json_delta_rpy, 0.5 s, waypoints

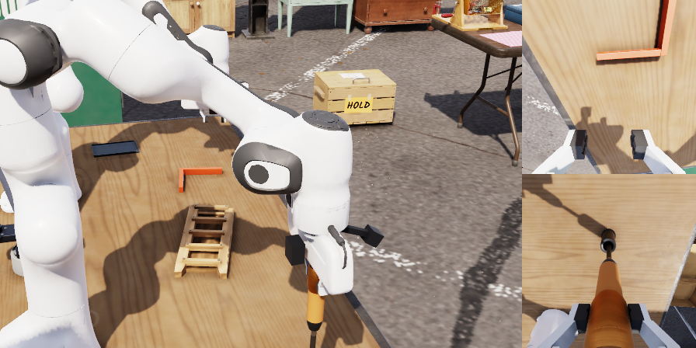R 481 -625 294, 2 0 -100, 1 -100 0, 34. L 549 443 169, 0 0 -100, -97 25 0, 40. Camera 111 -1511 940, 26 86 -43, 96 -28 2

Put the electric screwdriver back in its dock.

{"right": {"position": {"x": 0.0, "y": 1.7, "z": -76.7}, "rotation": {"roll": 0.0, "pitch": -0.5, "yaw": -0.5}, "grip": 0.00}, "left": {"position": {"x": 0.0, "y": 0.1, "z": 0.0}}}
